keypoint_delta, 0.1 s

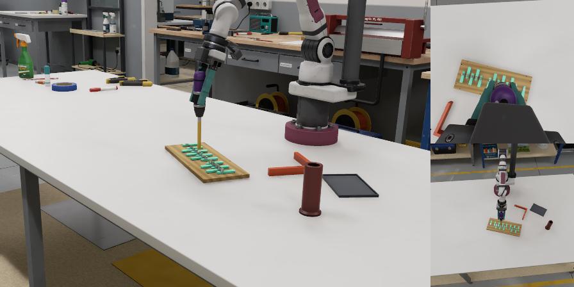R -41 281 1410, -28 94 -18, -53 0 85, 32. Camera 1213, 1 27 96, 100 -2 0

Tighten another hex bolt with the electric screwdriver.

R500499500497500505504500495
